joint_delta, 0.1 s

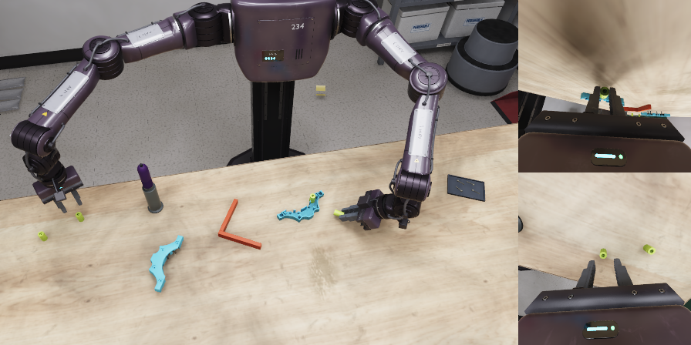R joints 93 69 -105 43 -81 10 35, 441 -654 85, 1 0 -100, 50 -87 0, 34. L joints 81 30 -109 54 -68 52 -3, 519 144 25, -34 -62 -71, 87 -49 0, 16. Torso joints 666. Base. Camera 1183 -183 1108, -62 6 -79, 10 99 0

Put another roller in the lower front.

R500501500501500499500500 L510550541588517439505484 B500500500
